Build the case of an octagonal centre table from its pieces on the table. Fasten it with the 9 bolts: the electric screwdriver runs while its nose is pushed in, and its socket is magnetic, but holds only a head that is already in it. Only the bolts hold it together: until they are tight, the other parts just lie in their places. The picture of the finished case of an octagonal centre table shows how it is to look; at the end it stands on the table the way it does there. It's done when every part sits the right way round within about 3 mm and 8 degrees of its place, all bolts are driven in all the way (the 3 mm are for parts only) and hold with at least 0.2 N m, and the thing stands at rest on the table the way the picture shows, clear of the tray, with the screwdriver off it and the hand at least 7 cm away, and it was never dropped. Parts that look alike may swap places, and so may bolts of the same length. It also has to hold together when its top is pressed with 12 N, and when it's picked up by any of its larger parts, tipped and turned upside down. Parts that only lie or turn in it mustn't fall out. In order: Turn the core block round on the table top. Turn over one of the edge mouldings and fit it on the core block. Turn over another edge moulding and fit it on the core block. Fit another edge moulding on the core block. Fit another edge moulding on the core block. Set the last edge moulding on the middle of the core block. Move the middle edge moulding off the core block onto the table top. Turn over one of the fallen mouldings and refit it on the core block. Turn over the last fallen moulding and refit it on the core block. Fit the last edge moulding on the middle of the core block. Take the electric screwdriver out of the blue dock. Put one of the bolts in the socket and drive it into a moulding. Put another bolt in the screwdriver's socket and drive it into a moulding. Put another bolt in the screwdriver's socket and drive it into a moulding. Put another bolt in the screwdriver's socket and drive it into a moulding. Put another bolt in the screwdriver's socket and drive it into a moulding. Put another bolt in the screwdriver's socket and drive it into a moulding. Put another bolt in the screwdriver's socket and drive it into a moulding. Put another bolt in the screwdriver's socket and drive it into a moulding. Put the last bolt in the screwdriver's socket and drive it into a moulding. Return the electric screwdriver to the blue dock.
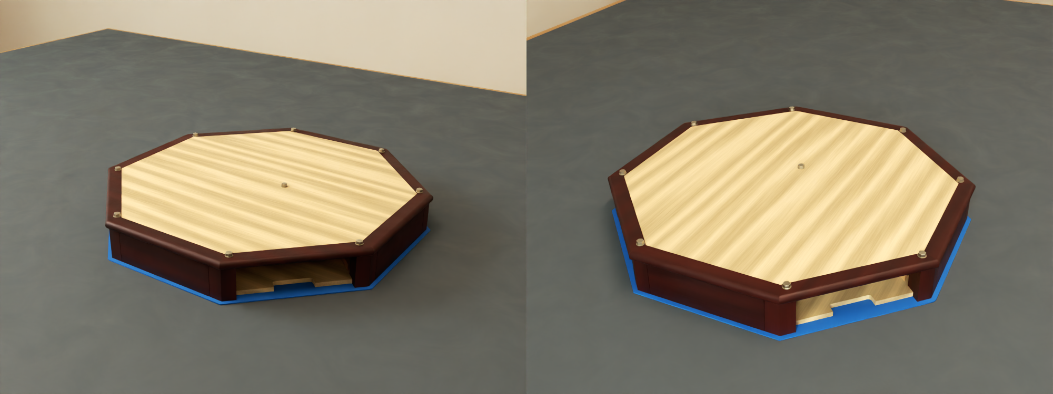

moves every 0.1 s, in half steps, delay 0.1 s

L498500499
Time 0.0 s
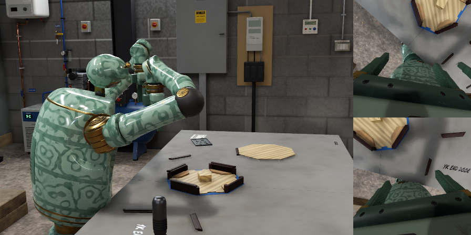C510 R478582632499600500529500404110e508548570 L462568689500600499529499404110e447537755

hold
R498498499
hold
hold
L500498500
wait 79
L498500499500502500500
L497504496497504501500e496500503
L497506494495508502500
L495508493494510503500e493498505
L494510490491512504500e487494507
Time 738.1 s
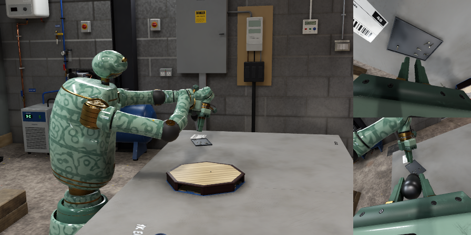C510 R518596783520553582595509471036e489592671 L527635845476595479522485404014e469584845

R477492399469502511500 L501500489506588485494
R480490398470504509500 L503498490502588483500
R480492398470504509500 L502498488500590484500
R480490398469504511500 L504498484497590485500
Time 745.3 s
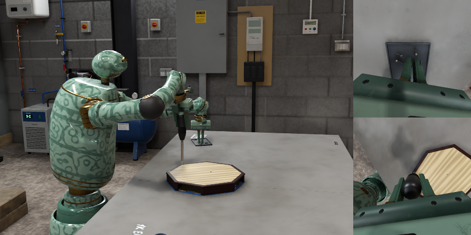C510 R504598711512597523588501453036e475562632 L529651837499600498400500506007e459604850

hold
hold
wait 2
R498498499
R498500499
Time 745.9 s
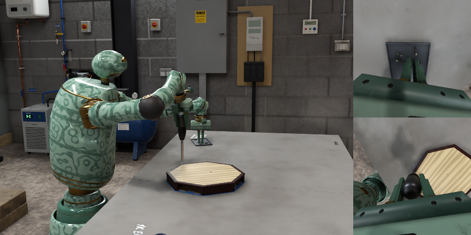C510 R504598711512597523588501453036e475562632 L529651837499600498400500506007e459604850

R500502500
R500502500
hold
R498500499
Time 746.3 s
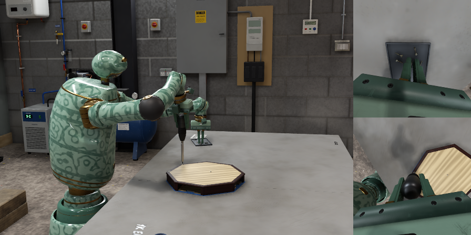C510 R504599711512597523588501453036e475563632 L529651837499600498400500506007e459604850

R499502497
R498502495
R499502497
R498502499
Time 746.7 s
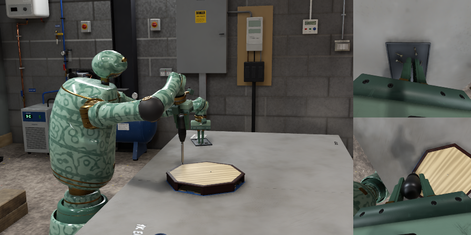C510 R504600711512596524588501453036e474564631 L529651837499600498400500506007e459604850

R498502499
R498504499
R498506499
R498504499
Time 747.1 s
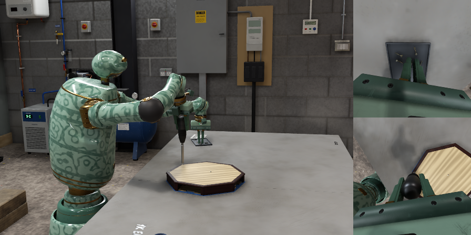C510 R504601711512596524588501453036e474565631 L529651837499600498400500506007e459604850

R500498500500500500500 L500500500
R500496500497500501500
hold
hold
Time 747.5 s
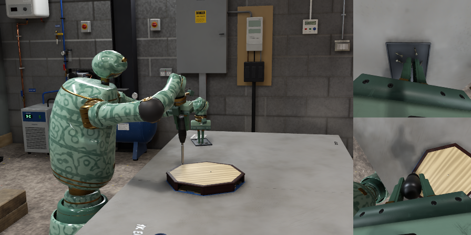C510 R504601711512596523588501453036e474564631 L530651837499600498400499506007e459604850

R498498499500500500500
hold
hold
hold
hold
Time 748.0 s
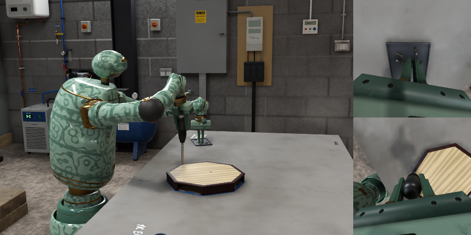C510 R504601711512596524588501453036e474564631 L530651837499600498400499506007e459604850

R498500499
R497502501
R499506502497500501500
R499508502
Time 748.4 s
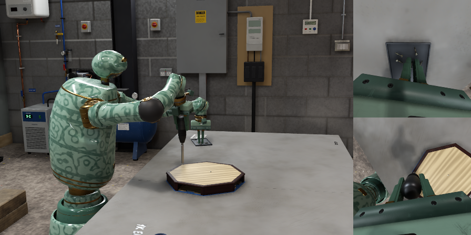C510 R504601711512596524588500453036e475564631 L530651837499600498400499506007e459604850

R500506500
R500506500
hold
R498508499
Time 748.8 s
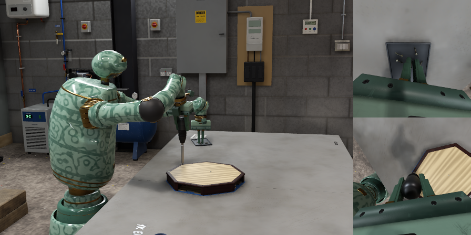C510 R504602711512597523588501453036e475565631 L530651837499600498400499506007e459604850

hold
hold
hold
hold
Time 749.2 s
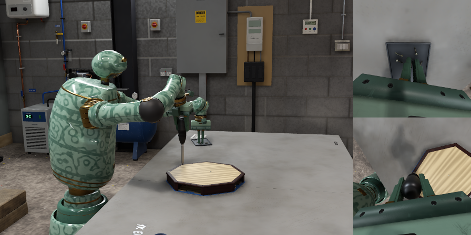C510 R504602711512597523588500453036e475565631 L530651837499600498400499506007e459604850

hold
R500506500e498496499
hold
R500506500
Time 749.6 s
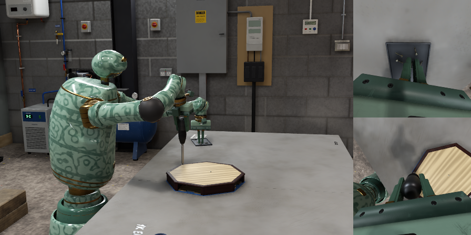C510 R504602711512597523588500453036e474564631 L530651837499600498400500506007e459604849

R500510500
hold
hold
hold
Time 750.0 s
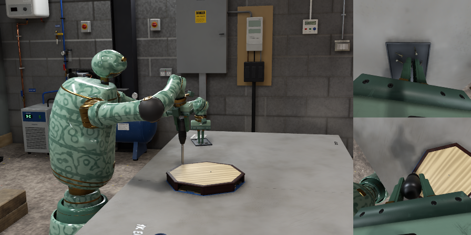C510 R504603711512597523588501453036e475564631 L530651837499600498400499506007e459604849

R498508499
hold
hold
R500508500
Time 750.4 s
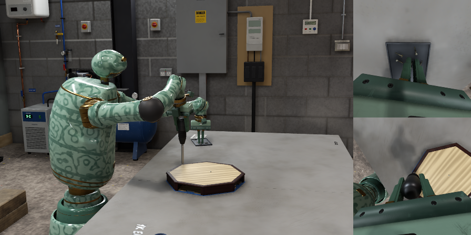C510 R504603711512597523588500453036e474564631 L530651837499600498400499506007e459604849

hold
hold
R498508499
hold
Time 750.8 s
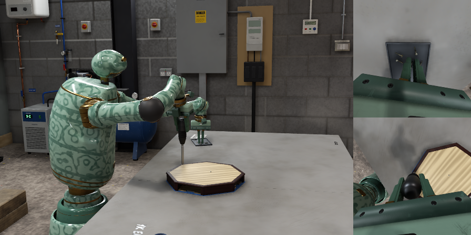C510 R504603711512597523588500453036e475564631 L530651837499600498400499506007e459604849

hold
hold
R500508500
Re498494499
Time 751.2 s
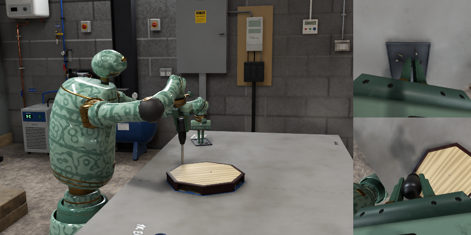C510 R504603711512597523588500453036e475564631 L530651837499600498400499506007e459604849

hold
R498508499 L498500499500500500493
hold
hold
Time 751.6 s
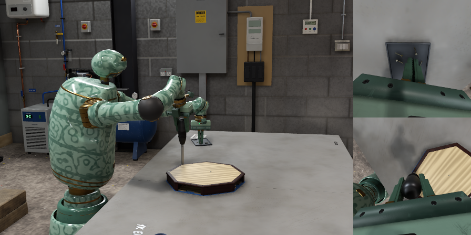C510 R504603711512597523588500453036e474563631 L529651837499600498400500506002e459604849

R500508500
R500510500 L500498500
hold
L500490500
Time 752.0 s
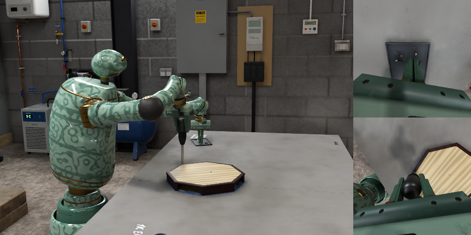C510 R504603711512597523588500453036e474563631 L529650837499600498400499506001e459604849

L500476500
L499464502
L501456503
L502460501
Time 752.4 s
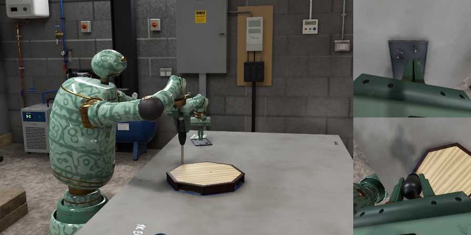C510 R504604711512597523589500454036e474564631 L529643837500600498400500506001e460600851

R501510498 L501472498
L501484498
L501492498
hold
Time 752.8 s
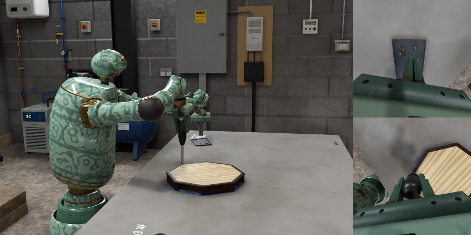C510 R504604711512597523588501453036e474564631 L530639837499600498400499506001e460598851

hold
hold
hold
hold
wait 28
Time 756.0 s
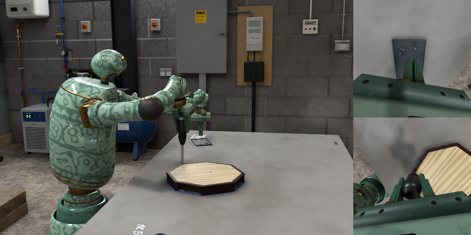C510 R504604711512597523588501453036e474564631 L530639837499600498400499506001e460598851

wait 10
R500508500
R500506500
R500500500
R498488499
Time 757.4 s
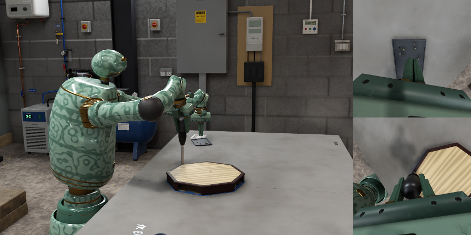C510 R504603711511597523588501453036e474563631 L530639837499600498400499506001e460598851

R499476502
R499458506503500499500
R498450520505500498500
R504464539510498499500
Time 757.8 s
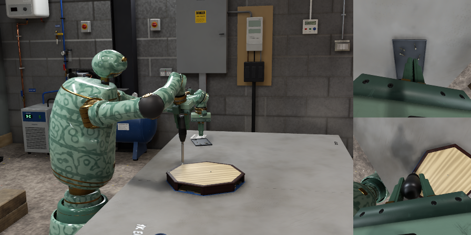C510 R504597712512596524588501453036e474559633 L530639837499600498400499506001e460598851

R511482560515496497500 L499502502500498500500
R516504579520496497500 L498502504502488501500
R516516593524496497500 L499500506504474502500
R517520595525496495500 L500502513506454506500
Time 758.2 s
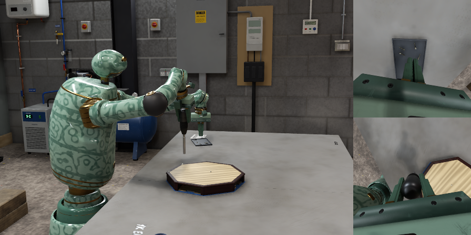C510 R507595727512593536590505456036e480563641 L530640837499600499400499499001e460598851

R518520596525496495500 L498504517510434507500
R520520597526494494500 L497504521510420510500
R518520596527494492500 L498506524511414513500
R517516595527496492500 L497506521510410515500
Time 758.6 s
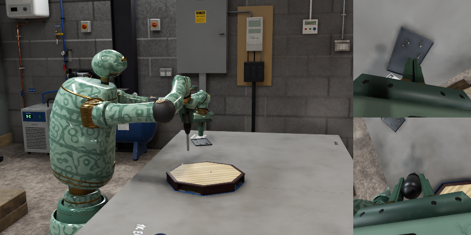C510 R511600748514584553592510461036e486574653 L529641841491600503414494449001e464594849

R515514594526496494500 L497504519508408515500
R516514597527496492500 L497504519503408515500
R517516595528498490500 L498506517500408516500
R517516594526498489500 L499506515499410515500
